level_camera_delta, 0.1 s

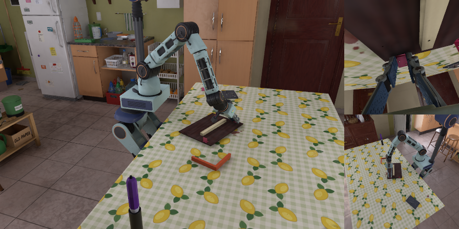R 337 691 1353, 50 68 53, -72 0 69, 22. Base. Camera 726, -1 43 90, 100 3 0

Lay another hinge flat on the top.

R500500500500500500478 B500500500
